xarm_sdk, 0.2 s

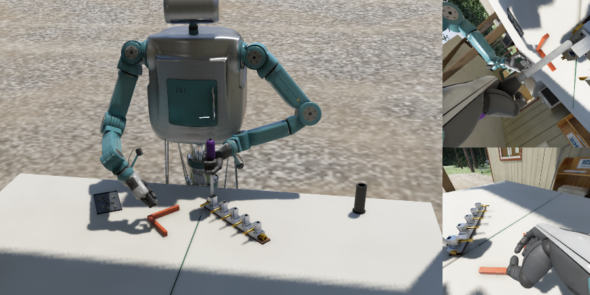R 435 -79 837, -42 49 -77, 87 45 -19, 2, tips 18 35 106, 18 59 108, 7 44 74. L 385 118 948, 99 11 -11, -11 99 -7, 0, tips 35 -63 103, 20 -37 69, 5 -37 67. Base. Camera 2022 437 1841, -89 -15 -43, -16 99 -2
right.set_servo_cartesian([435.3, -79.4, 836.7, -165.9, -37.8, 108.4])
right.set_gripper_position(16)
right.move_thumb(17.7, 34.8, 106.3)
right.move_index(18.4, 59.2, 108.1)
right.move_middle(6.5, 43.9, 74.4)
left.set_servo_cartesian([385.5, 117.8, 948.1, -148.6, 82.7, -142.3])
left.set_gripper_position(0)
left.move_thumb(35.4, -63.3, 103.2)
left.move_index(19.7, -36.5, 69.2)
left.move_middle(5.3, -36.9, 67.3)
base.move(0.0, 0.0, 0.0)

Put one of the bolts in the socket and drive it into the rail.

right.set_servo_cartesian([435.2, -79.2, 836.9, -165.9, -37.8, 108.2])
right.set_gripper_position(17)
right.move_thumb(17.6, 34.8, 106.8)
right.move_index(18.3, 58.9, 107.9)
right.move_middle(6.5, 44.0, 74.6)
left.set_servo_cartesian([385.7, 118.2, 946.7, -149.9, 82.4, -143.6])
left.move_thumb(34.4, -65.6, 102.0)
left.move_index(21.6, -45.4, 58.0)
left.move_middle(6.5, -45.9, 56.6)
